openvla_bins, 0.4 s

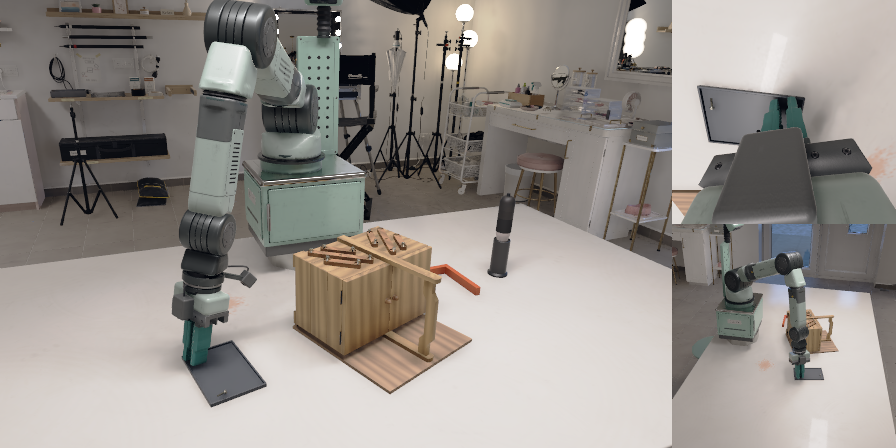R -246 228 883, -15 97 20, -76 -24 60, 12. Camera 549, 2 -94 -35

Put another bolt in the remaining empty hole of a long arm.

128 130 129 128 128 128 0
